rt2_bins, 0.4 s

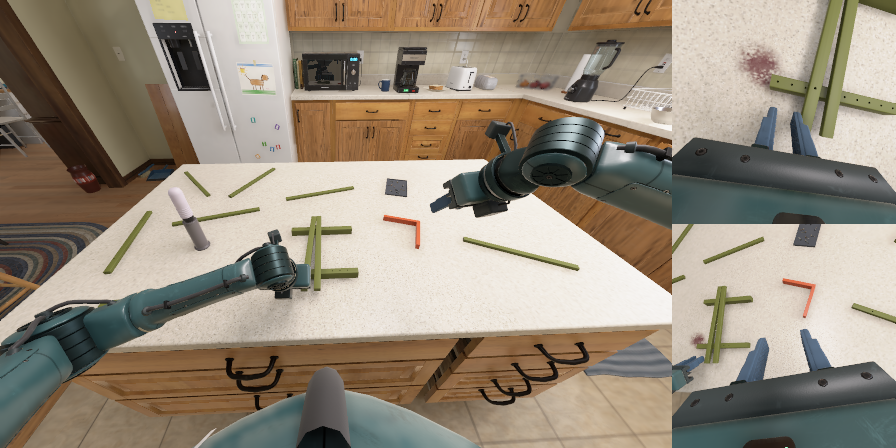R 491 -249 263, 63 11 -77, 18 -98 0, 45. L 471 98 44, 48 1 -88, 1 -100 -1, 21. Base. Head -2 39. Camera 115 -3 523, 78 -3 -63, -4 -100 0

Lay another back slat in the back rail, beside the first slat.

0 128 128 128 128 128 128 150 128 119 128 128 128 128 207 128 128 128 128 128
